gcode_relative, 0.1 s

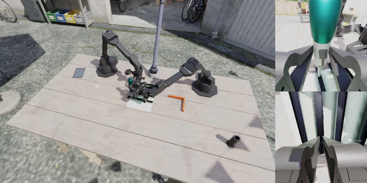R 196 -92 792, 0 -1 -100, 100 0 0, 5. L 345 -106 902, -32 -91 -26, -94 34 0, 29. Camera 1066 196 1683, -64 -22 -73, -29 96 -3

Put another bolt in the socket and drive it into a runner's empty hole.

T1 G91 G1 X0.0 Y0.0 Z0.0 A0.0 B0.0 C0.0 S5.5
T2 G91 G1 X0.0 Y0.0 Z0.0 A0.0 B0.0 C0.0 S19.0
